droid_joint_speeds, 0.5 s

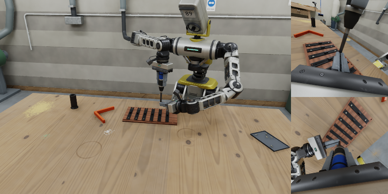R joints 105 16 -97 81 -76 90 78, 479 -39 212, 0 0 -100, -26 -97 0, 32. L joints 55 20 -63 60 -47 71 -92, 483 -28 88, -25 -94 -25, -97 26 0, 2. Torso joints 347. Base. Camera 1491 454 623, -79 -46 -40, -51 86 1

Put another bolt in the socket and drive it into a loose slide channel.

[0.00, 0.00, 0.00, 0.00, 0.00, 0.00, 0.00, 0.80, -0.13, -0.17, 0.16, -0.32, 0.22, 0.22, -0.29, 0.98, 0.000, 0.000, 0.000, 0.000]
